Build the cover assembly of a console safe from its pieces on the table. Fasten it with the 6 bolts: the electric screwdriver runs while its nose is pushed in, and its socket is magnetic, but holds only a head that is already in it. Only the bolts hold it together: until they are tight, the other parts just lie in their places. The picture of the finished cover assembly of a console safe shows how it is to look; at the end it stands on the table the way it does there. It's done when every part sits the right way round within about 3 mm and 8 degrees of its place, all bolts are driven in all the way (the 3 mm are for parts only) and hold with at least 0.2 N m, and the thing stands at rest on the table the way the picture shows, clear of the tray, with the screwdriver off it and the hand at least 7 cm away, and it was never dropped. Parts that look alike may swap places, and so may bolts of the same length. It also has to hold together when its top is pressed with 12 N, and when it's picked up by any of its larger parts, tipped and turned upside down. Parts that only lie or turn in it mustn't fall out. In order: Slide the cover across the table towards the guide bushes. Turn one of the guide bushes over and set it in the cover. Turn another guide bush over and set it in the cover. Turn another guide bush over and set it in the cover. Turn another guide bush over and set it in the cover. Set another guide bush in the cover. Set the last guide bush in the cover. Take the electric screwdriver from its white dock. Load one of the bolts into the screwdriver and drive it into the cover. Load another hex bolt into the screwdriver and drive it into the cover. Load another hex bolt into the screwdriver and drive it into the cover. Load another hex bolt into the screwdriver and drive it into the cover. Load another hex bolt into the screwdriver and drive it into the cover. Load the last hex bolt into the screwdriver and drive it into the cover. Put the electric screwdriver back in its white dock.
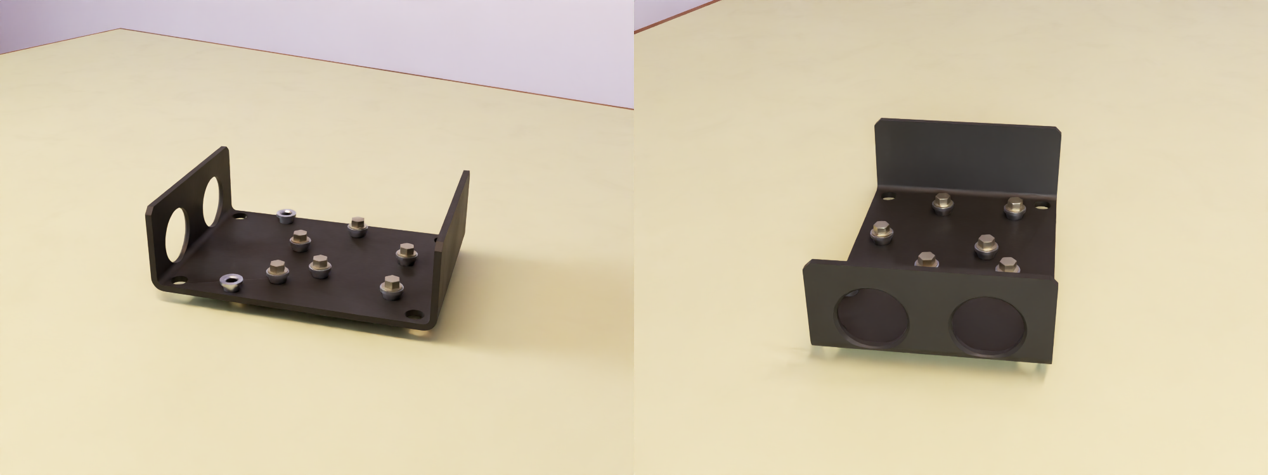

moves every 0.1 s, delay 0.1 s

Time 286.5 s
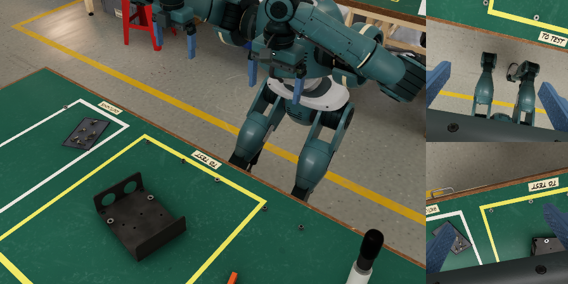C540 R474646519499600503575503434110e443621576 L535640462495600497421498561110e600619441

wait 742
R500499500 L500499500
R500494500 L500494500
R500486500e500486500 L500486500e500486500
R500479500e499477501 L500479500e501477499
R500474500e498472501 L500474500e501472498
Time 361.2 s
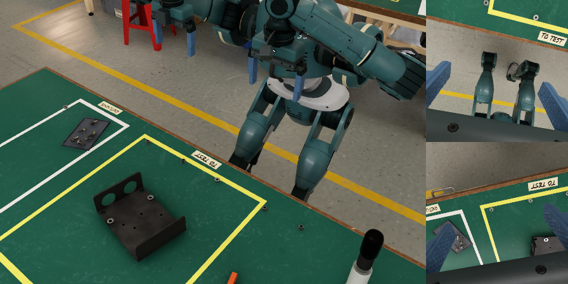C540 R474641519499600503575503434110e444615576 L535635461495600497421498561110e600613442

R500472500e498470500 L500472500e500470498
R500470500e498468500 L500470500e500468497
R500470500e497468499 L500470501e500468496
R500472500e495470499 L500472500e500470495
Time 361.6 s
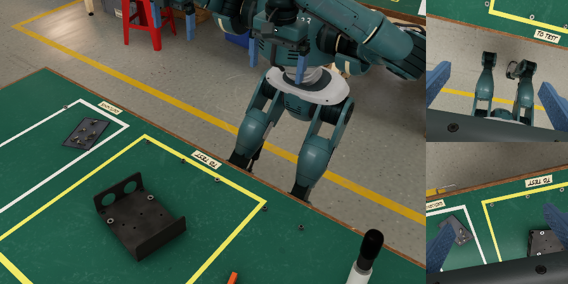C540 R474628519499600503575503434110e445603577 L535623462495600497421498561110e600600443

R500477500e494474499 L500477500e500474494
R500484500e494480499 L500484500e500480493
R500492500e494488499 L500492500e500489493
hold
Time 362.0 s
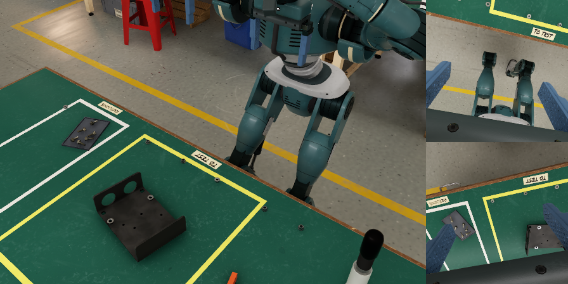C540 R474619519499600503575503434110e444595576 L535614462495600497421498561110e600593442

hold
hold
hold
hold
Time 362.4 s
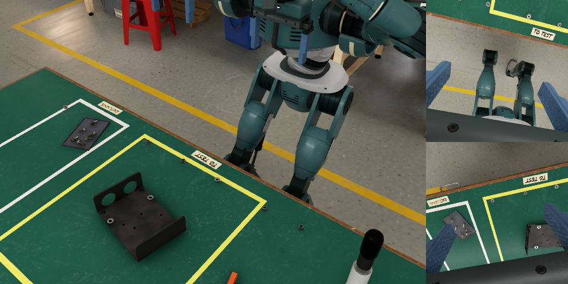C540 R474620519499600503575503434110e444595576 L535614462495600497421498561110e600593441

hold
B505500500
B516501500
B531502500
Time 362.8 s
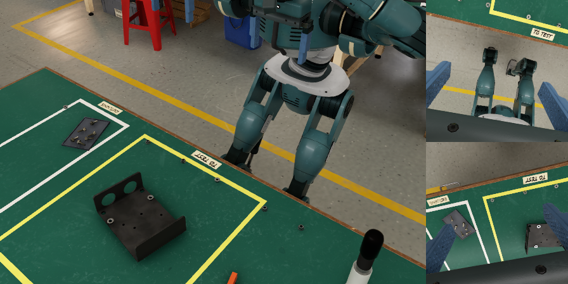C540 R473619517499600502575503434110e442594574 L533613460495600496421498561110e598593439

B544503501
B553503501
B557503501
B555503501
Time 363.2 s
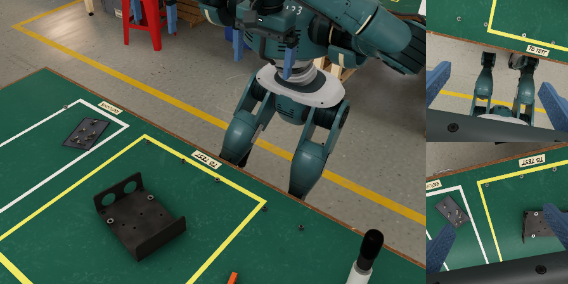C540 R460619499499600503575503434110e429594556 L521614442495600497421498561110e586593422

B548503501
B537503500
B522502500
hold
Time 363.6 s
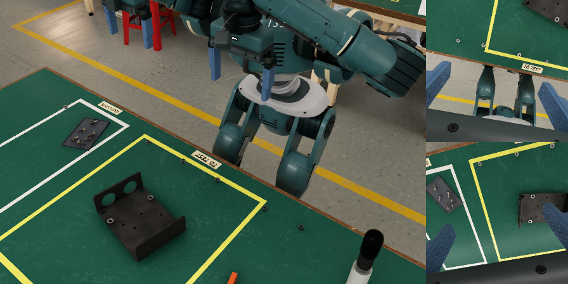C540 R450620484499600503575503434110e420594542 L511614427495600497420498561110e577593407

hold
hold
hold
hold
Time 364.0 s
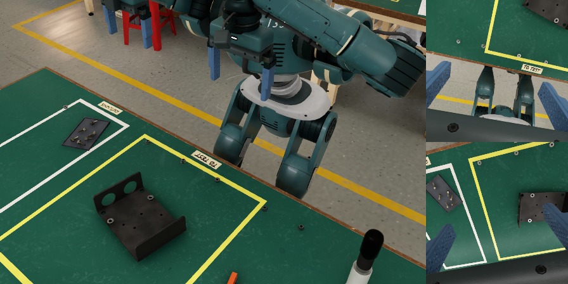C540 R451619485499600503575503434110e420594542 L512614428495600497420498561110e577593408

hold
hold
hold
hold
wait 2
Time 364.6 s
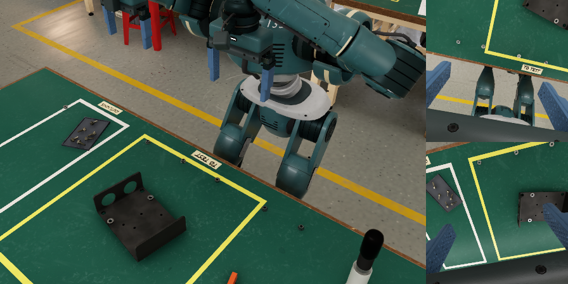C540 R451619485499600503575503434110e420594542 L512614428495600497420498561110e577593408

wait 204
R500503499500500500460 L500503500500499500460
R499508497500501500460e500500501 L501508501501498500460e505501499
R499515493500501500460e500498503 L503517501503497500460e511501499
R499522489500502500460e501496503 L505526501505495500460e518501499
R499529485500503500460e501499499 L507535502506492500460e520506498
